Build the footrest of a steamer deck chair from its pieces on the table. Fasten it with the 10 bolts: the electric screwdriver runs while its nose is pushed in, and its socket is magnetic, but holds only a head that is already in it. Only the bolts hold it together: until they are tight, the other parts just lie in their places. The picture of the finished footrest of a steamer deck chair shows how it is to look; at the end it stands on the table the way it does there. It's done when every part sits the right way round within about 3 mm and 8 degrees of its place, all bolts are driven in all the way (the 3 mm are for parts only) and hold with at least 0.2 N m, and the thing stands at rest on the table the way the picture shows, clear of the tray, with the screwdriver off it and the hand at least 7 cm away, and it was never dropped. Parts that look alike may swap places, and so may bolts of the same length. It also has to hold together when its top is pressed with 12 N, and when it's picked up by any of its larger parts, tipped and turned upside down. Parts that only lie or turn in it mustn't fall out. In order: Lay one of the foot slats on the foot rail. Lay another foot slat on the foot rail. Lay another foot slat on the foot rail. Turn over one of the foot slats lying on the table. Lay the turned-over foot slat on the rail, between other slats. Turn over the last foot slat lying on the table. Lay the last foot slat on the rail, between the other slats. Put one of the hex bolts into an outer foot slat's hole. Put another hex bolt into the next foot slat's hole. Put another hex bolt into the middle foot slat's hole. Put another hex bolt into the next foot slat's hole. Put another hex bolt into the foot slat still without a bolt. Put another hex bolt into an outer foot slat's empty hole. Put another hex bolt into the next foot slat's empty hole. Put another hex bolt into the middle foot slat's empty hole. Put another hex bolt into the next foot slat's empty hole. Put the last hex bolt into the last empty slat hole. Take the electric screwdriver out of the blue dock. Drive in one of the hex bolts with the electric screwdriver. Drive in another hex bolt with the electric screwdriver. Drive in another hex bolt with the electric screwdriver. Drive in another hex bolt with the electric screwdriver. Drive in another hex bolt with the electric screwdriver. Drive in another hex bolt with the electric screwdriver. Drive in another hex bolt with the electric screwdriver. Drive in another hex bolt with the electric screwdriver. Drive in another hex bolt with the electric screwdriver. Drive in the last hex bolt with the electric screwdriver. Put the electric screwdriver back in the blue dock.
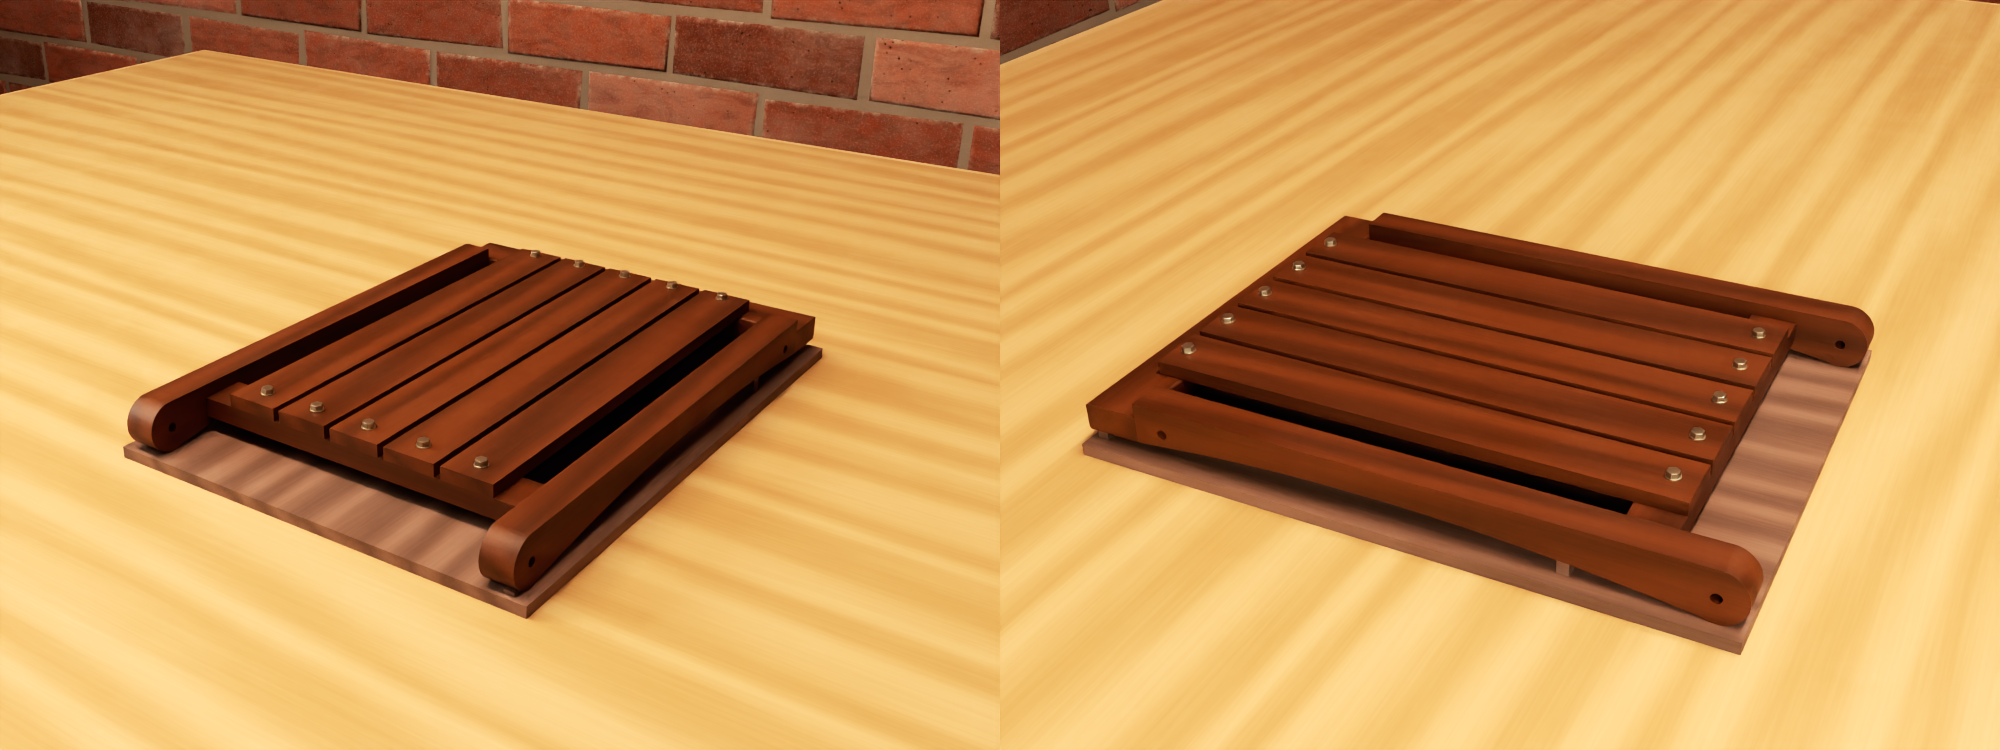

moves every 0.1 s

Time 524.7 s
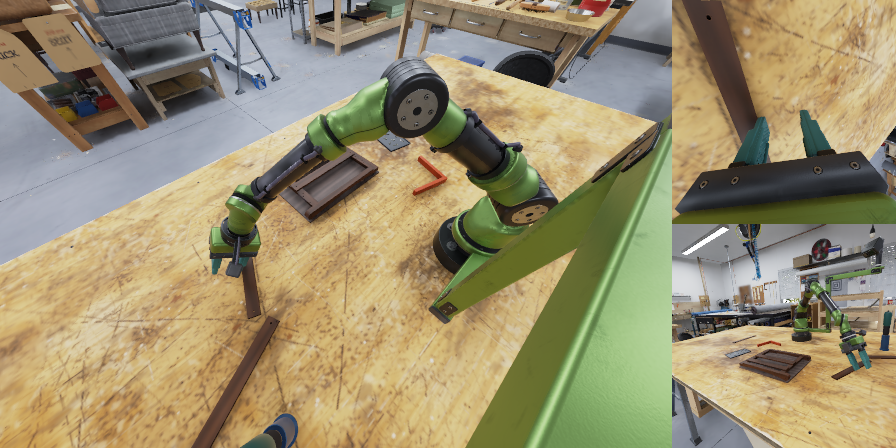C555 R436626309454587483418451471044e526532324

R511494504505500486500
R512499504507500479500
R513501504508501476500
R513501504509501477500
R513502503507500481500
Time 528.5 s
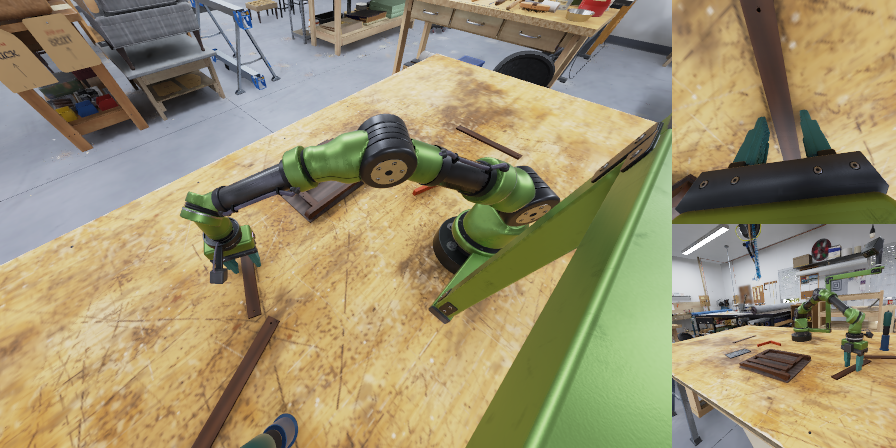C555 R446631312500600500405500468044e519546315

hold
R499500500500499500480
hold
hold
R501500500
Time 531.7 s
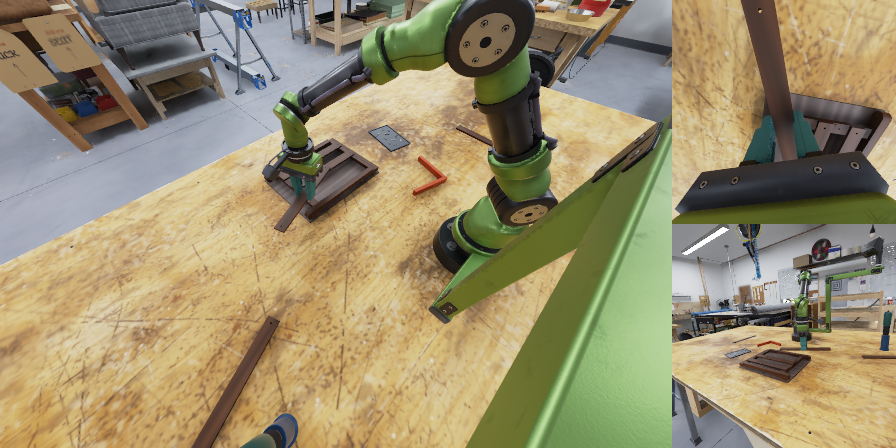C555 R484613359500600500412500547028e543516328

R533501542500520500500
R533502542500518500500
R532503540500516499500
R529506537500514499500
R525510531500510500500
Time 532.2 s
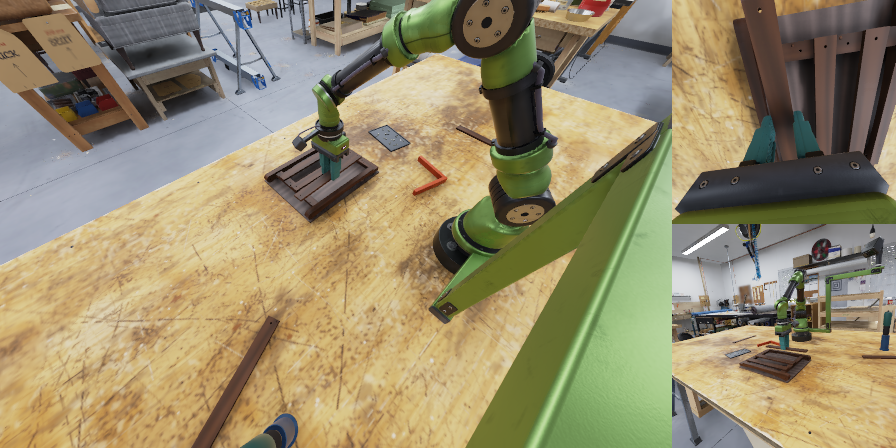C555 R499614378500600499428501570028e547513335

R517515521501505500500
R511518512
R505517505
R502512501500500500500
R500506499
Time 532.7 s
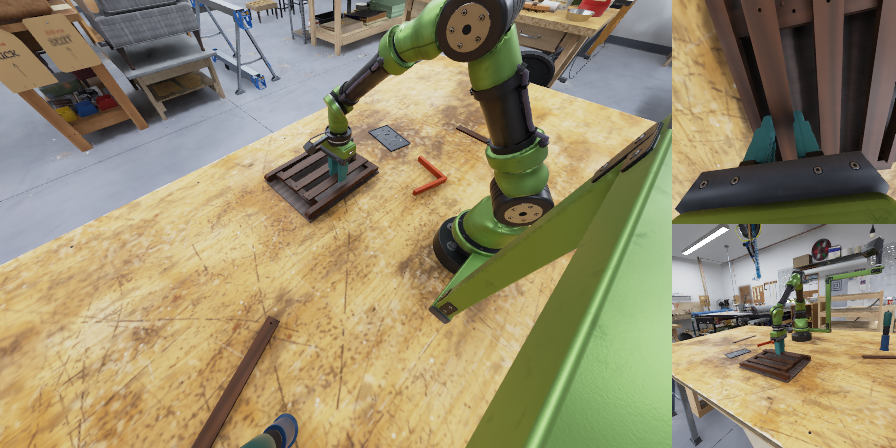C555 R505622384500600500432500573028e545516339

hold
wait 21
R501501500
R501503501
R501504501
R500504500
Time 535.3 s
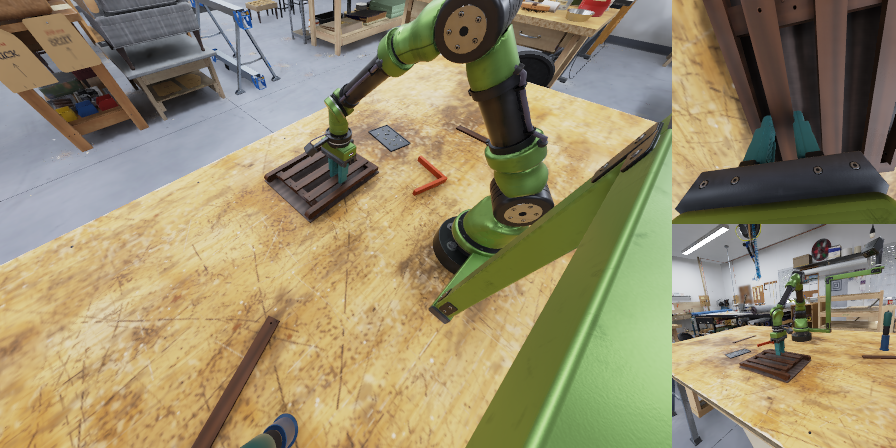C555 R505624384500600500431500573028e544516339

R500503500
R500502500
R500502500
hold
hold
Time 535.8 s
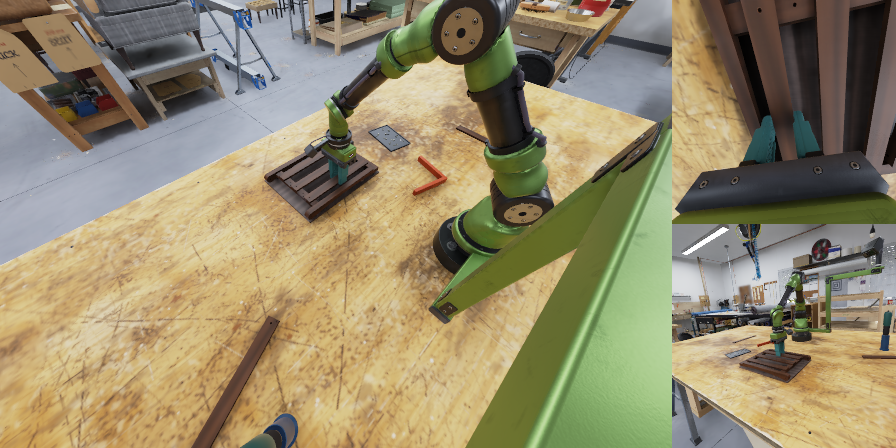C555 R505625384500600500432500573028e544517340

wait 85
R501501499500500500514
R501501499500500500507
hold
hold
R499497500
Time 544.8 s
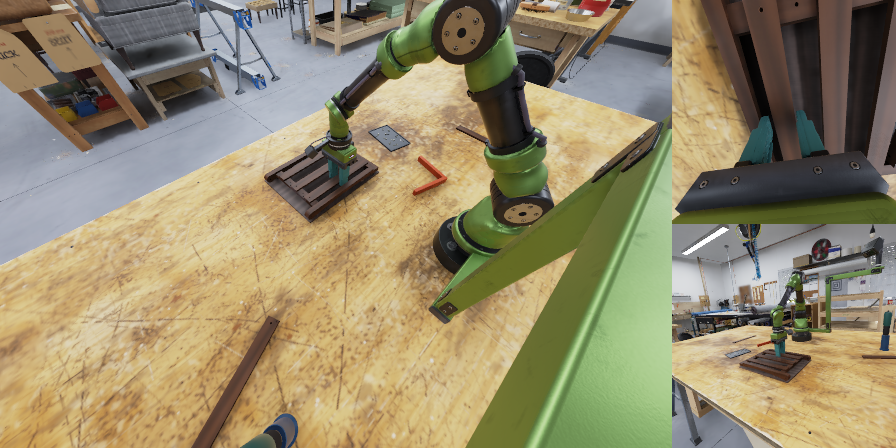C555 R505625384500600500432500573035e544517340

R499489500
R498483495500499500507
R494482482500498500500
R489485468500497500500
R485491458500496500500
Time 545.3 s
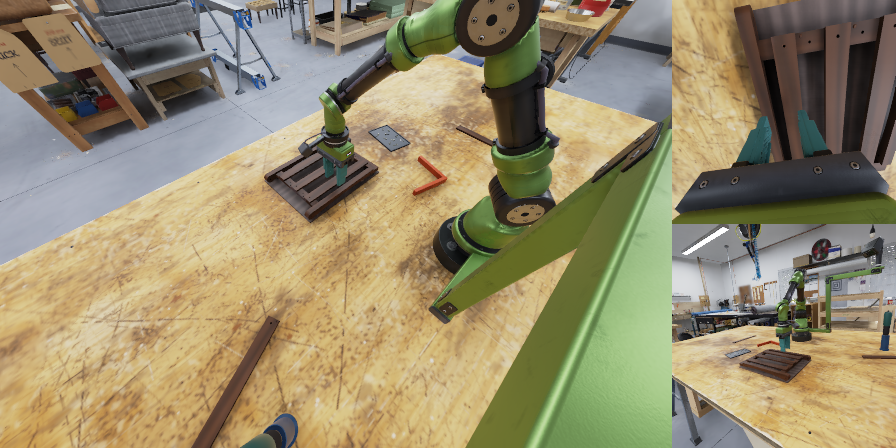C555 R502617375500600500429500571042e548513334

R482497452500496500500
R482500450500495500500
R483501450500495500500
R483501450500494500500
R483500450499494500500
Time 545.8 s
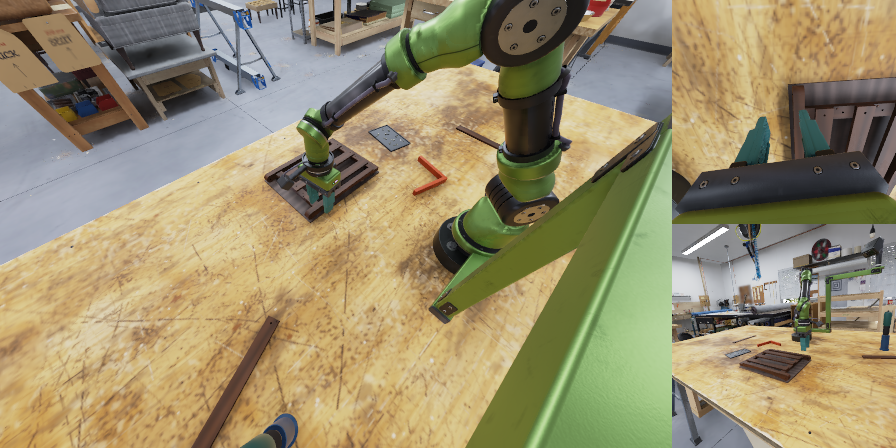C555 R492617348500600501423499563042e548511324

R483501450499494500500e497502487
R484501450500494500500e497502492
R483501449500494500500e495503495
R483501449500494500500e492505495
R483501449500494500500e489508496
